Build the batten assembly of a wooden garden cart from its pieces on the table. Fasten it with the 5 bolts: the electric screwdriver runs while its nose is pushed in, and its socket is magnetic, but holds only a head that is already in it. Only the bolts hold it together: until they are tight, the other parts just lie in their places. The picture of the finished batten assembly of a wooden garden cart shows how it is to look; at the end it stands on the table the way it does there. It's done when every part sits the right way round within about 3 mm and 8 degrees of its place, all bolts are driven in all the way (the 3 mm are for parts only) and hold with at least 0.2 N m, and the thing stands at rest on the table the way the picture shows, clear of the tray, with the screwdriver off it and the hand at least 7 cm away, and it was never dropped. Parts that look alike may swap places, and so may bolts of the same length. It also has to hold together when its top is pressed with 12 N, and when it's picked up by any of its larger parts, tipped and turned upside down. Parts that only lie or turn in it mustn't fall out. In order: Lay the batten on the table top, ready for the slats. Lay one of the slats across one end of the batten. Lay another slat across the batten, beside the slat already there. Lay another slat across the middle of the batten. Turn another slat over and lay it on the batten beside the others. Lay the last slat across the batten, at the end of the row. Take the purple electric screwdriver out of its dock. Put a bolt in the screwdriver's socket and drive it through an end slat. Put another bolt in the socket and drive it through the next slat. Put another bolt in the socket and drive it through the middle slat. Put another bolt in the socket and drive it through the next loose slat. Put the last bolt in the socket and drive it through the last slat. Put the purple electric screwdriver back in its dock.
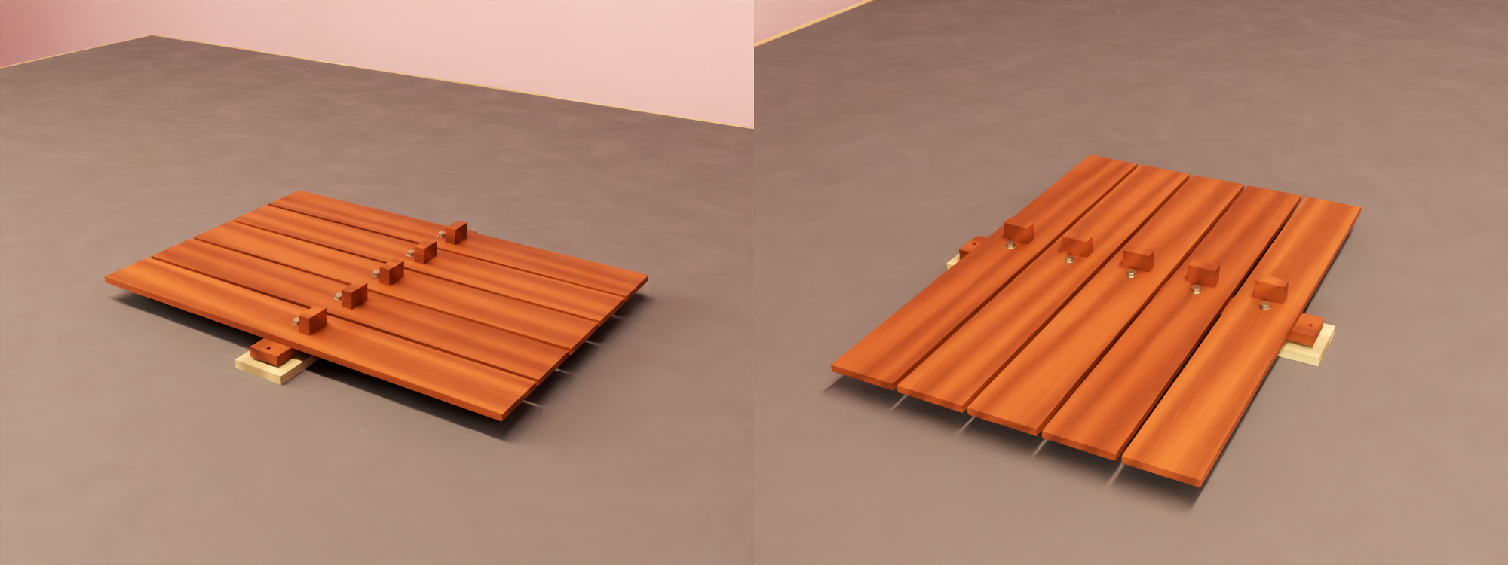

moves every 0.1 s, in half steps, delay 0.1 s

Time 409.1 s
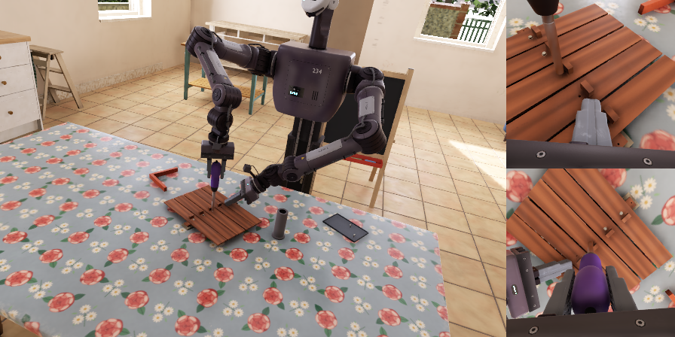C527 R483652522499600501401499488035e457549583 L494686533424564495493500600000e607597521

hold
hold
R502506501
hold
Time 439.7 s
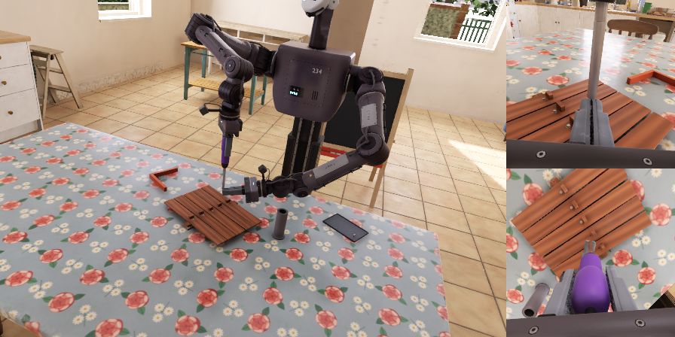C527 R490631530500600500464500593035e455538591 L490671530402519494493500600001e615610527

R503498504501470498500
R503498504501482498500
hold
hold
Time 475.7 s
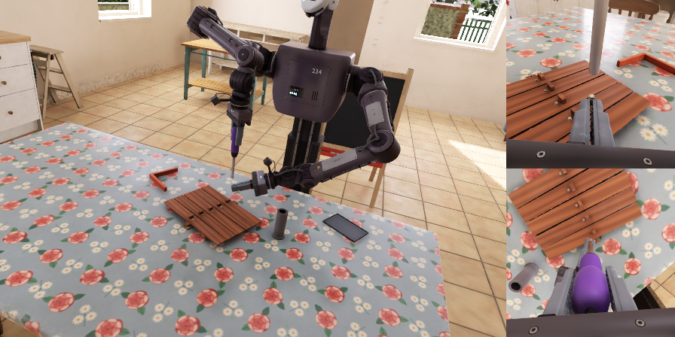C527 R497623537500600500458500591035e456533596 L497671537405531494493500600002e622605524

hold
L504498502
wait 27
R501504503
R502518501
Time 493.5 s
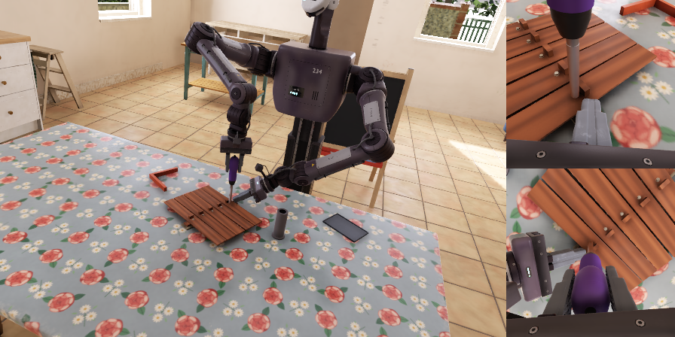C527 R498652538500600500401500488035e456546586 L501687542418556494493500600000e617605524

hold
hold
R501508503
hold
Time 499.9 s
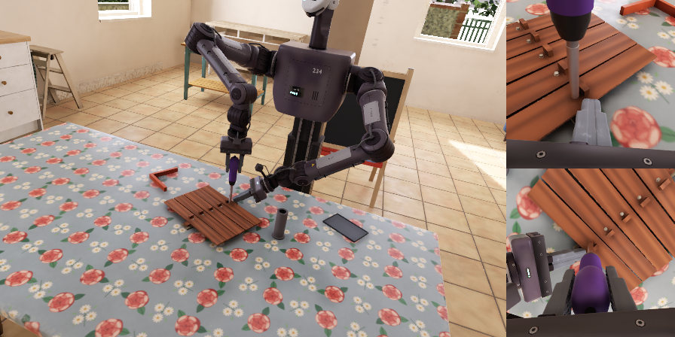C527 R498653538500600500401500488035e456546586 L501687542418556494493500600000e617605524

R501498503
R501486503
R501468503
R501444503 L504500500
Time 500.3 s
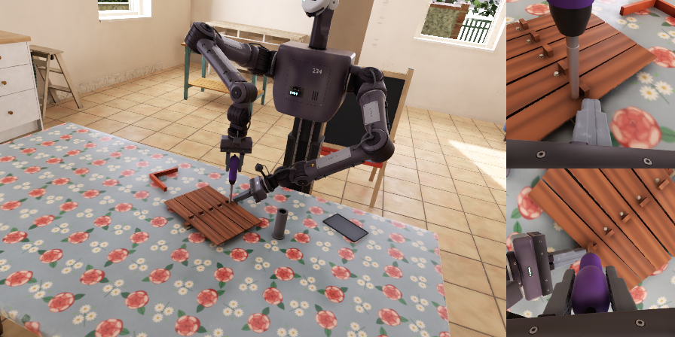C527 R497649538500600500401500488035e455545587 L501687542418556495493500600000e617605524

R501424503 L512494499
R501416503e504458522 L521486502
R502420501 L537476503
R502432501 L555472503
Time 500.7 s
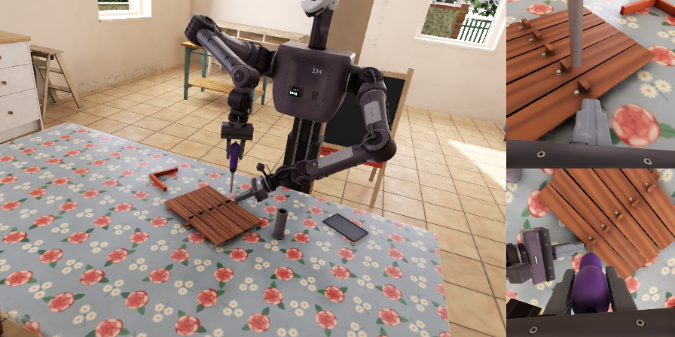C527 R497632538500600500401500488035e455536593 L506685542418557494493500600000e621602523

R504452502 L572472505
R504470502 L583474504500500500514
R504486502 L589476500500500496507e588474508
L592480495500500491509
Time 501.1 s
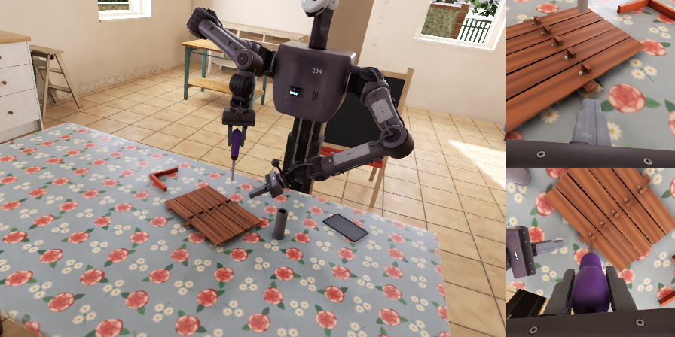C527 R497625538500600500401500488035e456534595 L523679543419558494493500600000e639596523

L590482487502500487500
L583480477503502481504e577454521
L582482470502502474500
L582482467501500471516
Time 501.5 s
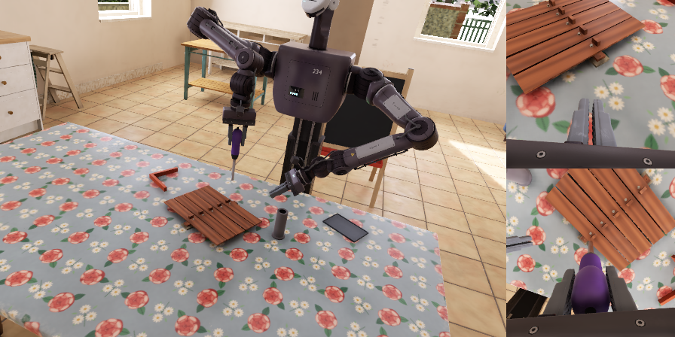C527 R498625538500600500401500488035e456534595 L540675539426567495493500600012e656586527

L582482466501500471500
L585482465501500471507
L586480463502500470500
L585478460504500471506
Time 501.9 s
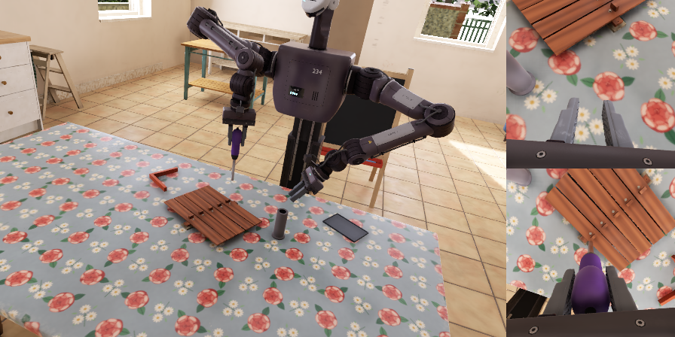C527 R498625538500600500401500488035e456534595 L559671531442581496493500600028e667575533

L583478459503500472500
L581480460501500471505
L585480460502500470500e509472509
L588478459502500470500
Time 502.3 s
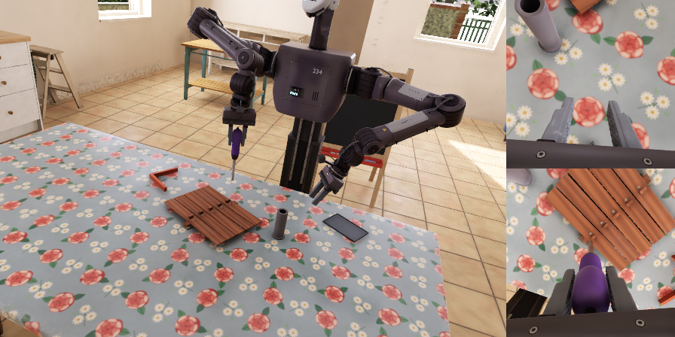C527 R498625538500600500401500488035e456533595 L580665521462593498494500600039e673569538

L587478461502500470500
L586478463502500470500
L586476463502498470500
L582476466502498470504
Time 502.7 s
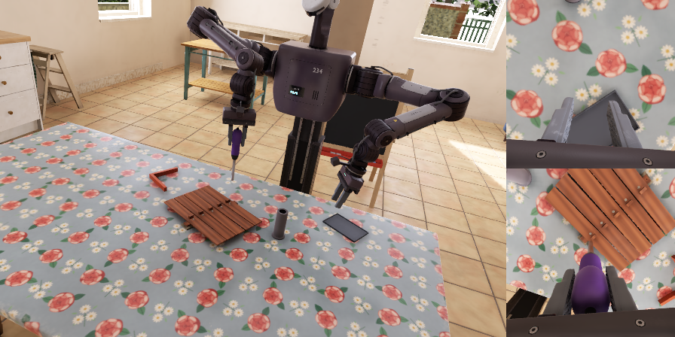C527 R498625538500600500401500488035e456533595 L597661514481598499493499600039e675566541

L572480469500500473500
L556484473499500479500
L539488481501500485500
L523490489501500489497
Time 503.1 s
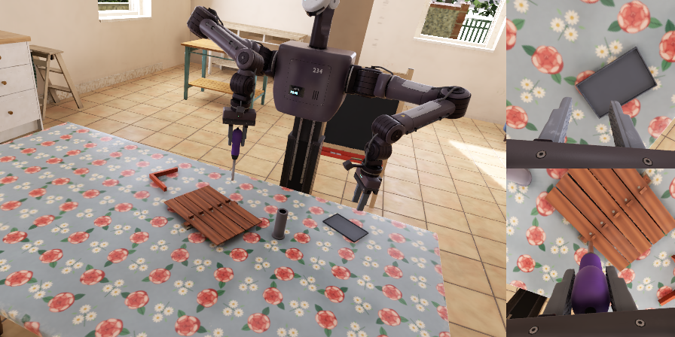C527 R498625538500600500401500488035e456533595 L611657508497600500493500600043e675565541

L509494496
hold
hold
L501498503
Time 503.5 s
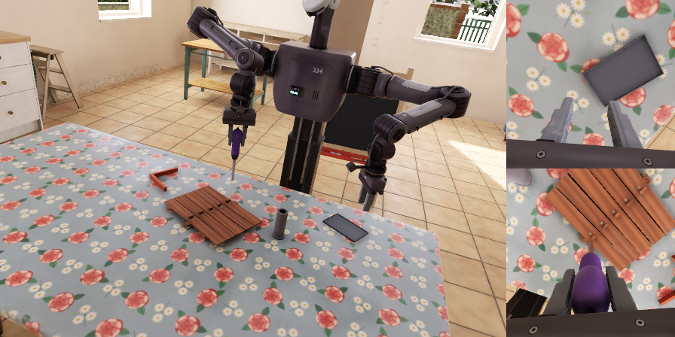C527 R498625538500600500401500488035e456533595 L614657507501600501493500600040e674564540

hold
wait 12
R505496498 L504500500
R513496491 L512500495
R529494479 L527500487
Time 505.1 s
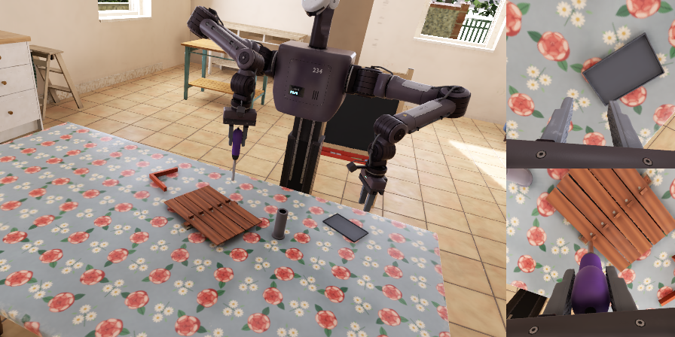C527 R499625536500600500401500488035e457533593 L615657506501600500493500600040e675565541

R546490467 L543500477
R557488457 L559498467
R568488449e563494442 L571496462
R573490445 L576498460e512500520
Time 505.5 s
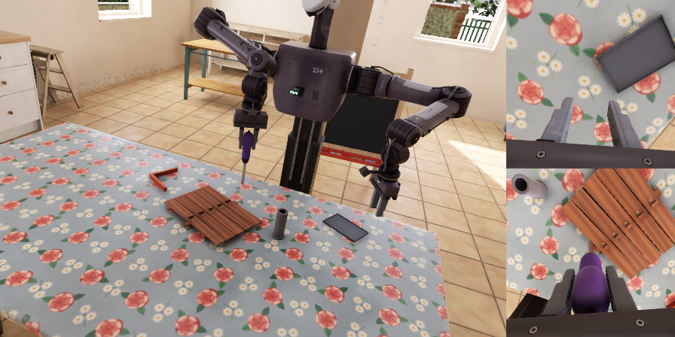C527 R511624527499600500401500488035e467532582 L627657499500600501493499600040e679566546

R575490444 L577500458
R574490446 L568498463
R572490447 L556498473
R569488448 L543496481
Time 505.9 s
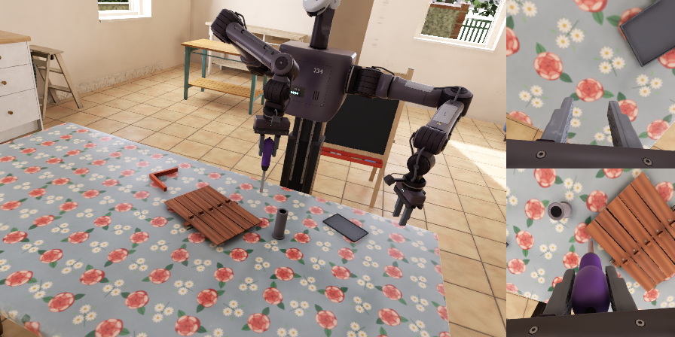C527 R531622512500600501401500488035e483532570 L644657489500600501493499600040e681566549

R566490450 L530496490
R557496457 L515498496
R546504467 L504498500
R529508479
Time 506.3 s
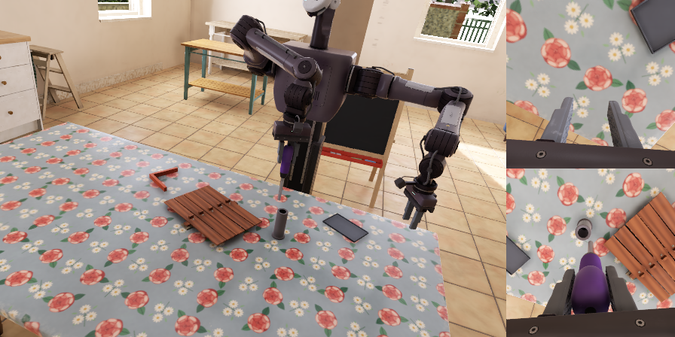C527 R542622503499600500401499488035e499535563 L647657488500600501493499600040e682566550

R512508490
R503506499
hold
hold
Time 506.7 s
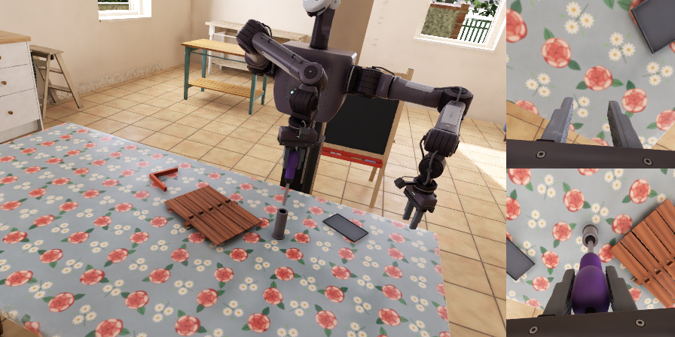C527 R544624501500600500401500488035e502536562 L647657488501600501493499600040e682566550

hold
hold
hold
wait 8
R500504504
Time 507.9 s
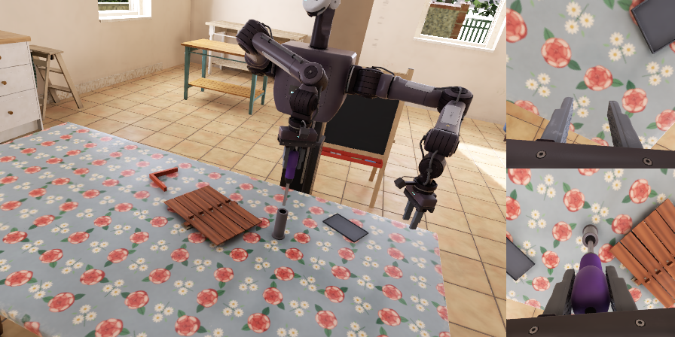C527 R544624501500600500401500488035e502536562 L647657488501600501493499600040e682566550

R500512504
R500526504
R498542504
R497556505
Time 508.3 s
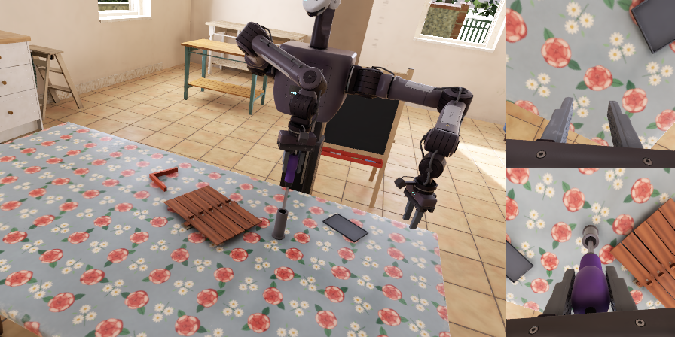C527 R544632501499600500401500488035e501540561 L647657488501600501493499600040e682566550

R497562505
R498562504
R497560505
R498556504
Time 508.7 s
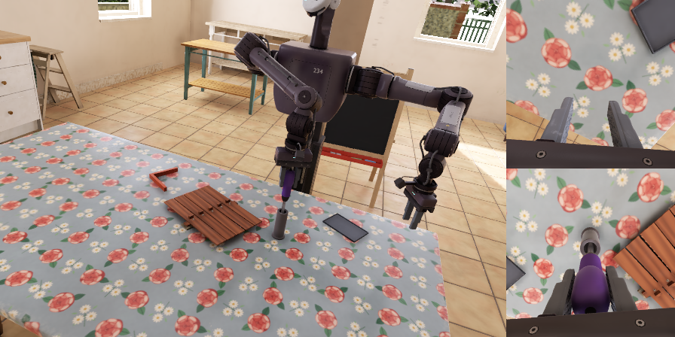C527 R544646502500600500401500488035e501548558 L647657488501600501493499600040e682566550

R498550504
R500538504
R500524504
R500512504
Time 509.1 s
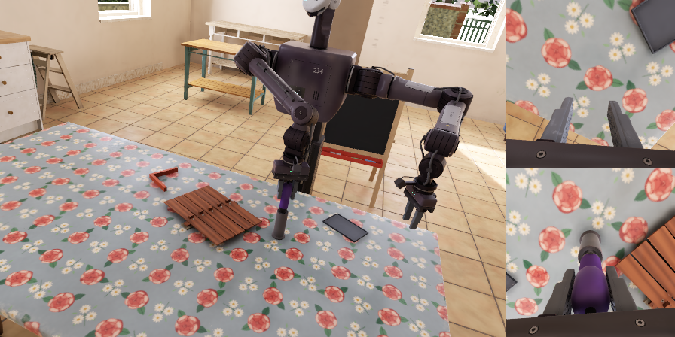C527 R544655502500600500401500488035e502554557 L647657488501600501493499600040e682566550

R500504504
R498500504
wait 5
R498500504500500500525
R500498504
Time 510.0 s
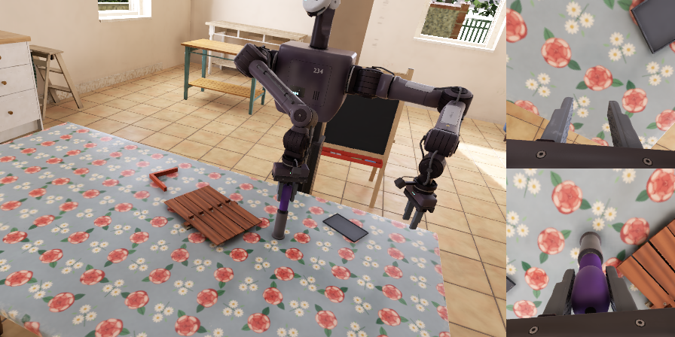C527 R544655502500600500401500488035e502554557 L647657488501600501493499600040e682566550

hold
R500496504
hold
hold
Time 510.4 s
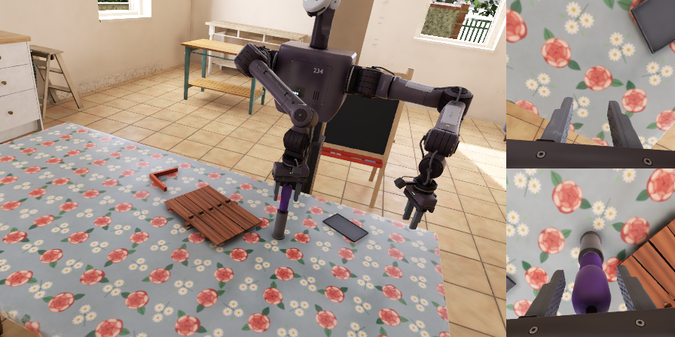C527 R544655502500600500401500488060e502554557 L647657488501600501493499600040e681566550

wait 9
R498496504
R498490504
R498478504
R498464504
R498448504e507468508
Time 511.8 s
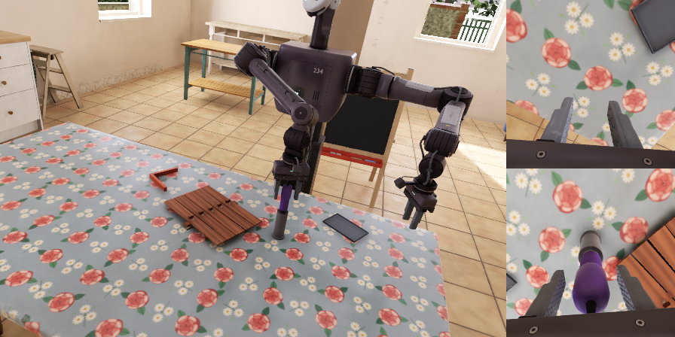C527 R544650502500600500401500488060e501551557 L647657488501600501493499600040e681566550

R498434504
R498432504
R499440502
R499456502
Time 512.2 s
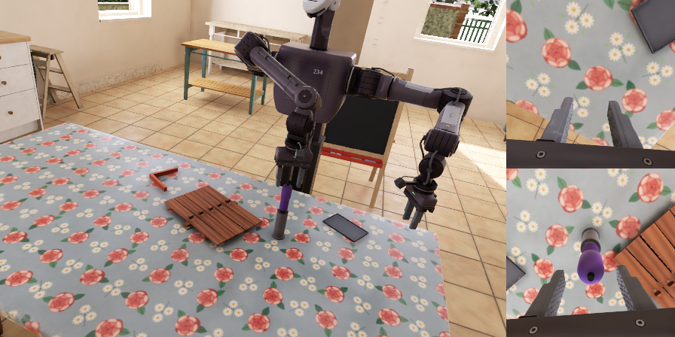C527 R544638502500600500401500488060e501543560 L647657488501600501493500600040e682567550

R499472502
R498484504
R498492504
hold
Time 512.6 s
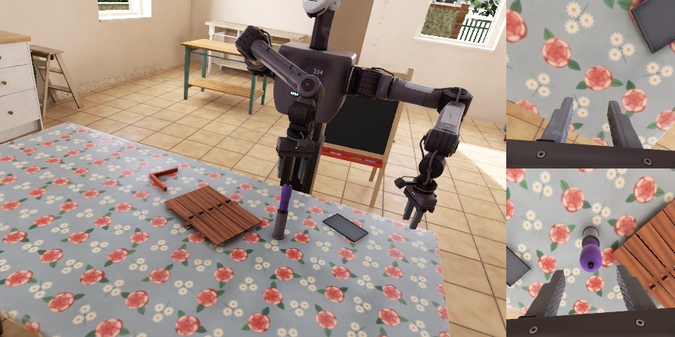C527 R544632502500600500401500488060e501541561 L647657488501600501493499600040e682567550

hold
hold
hold
hold
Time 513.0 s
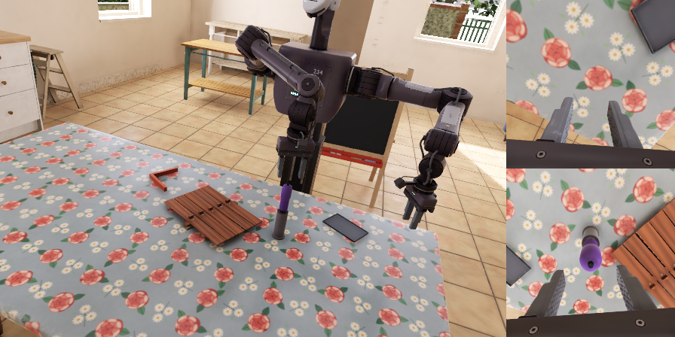C527 R544632502500600500401500488060e501541561 L647657488501600501493499600040e682567550

hold
hold
hold
hold
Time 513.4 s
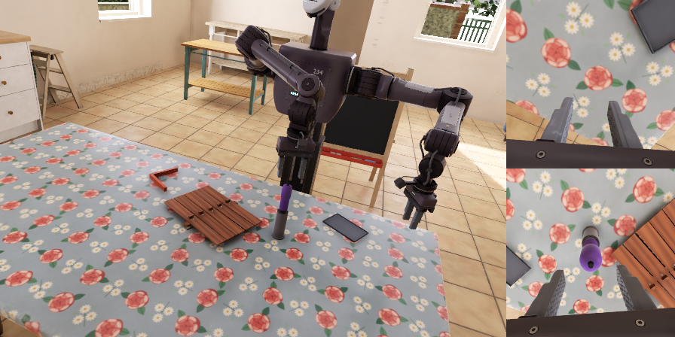C527 R544632502500600500401500488060e501541561 L647657488501600501493499600040e682567550

done
